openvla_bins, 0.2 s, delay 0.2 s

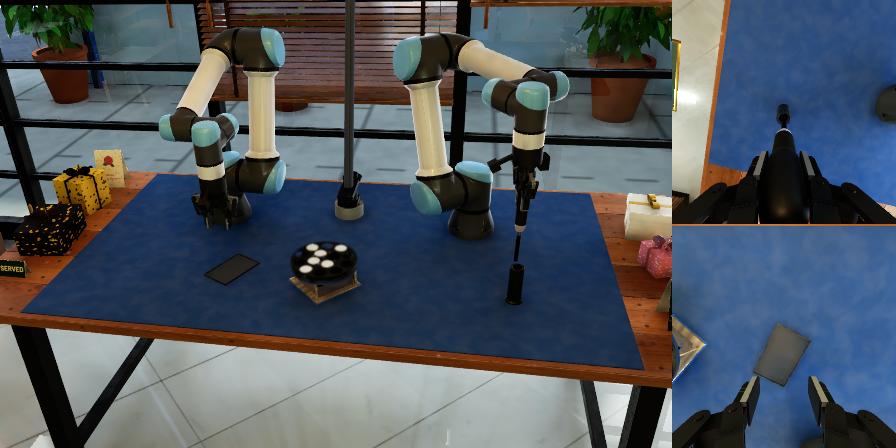R -342 -8 1912, 4 87 49, -98 -6 18, 52. L 479 -65 1683, 5 87 48, -7 -48 87, 34. Camera 1867, -4 -87 -49

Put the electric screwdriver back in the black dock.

128 128 128 128 128 128 156 128 128 128 128 128 128 72
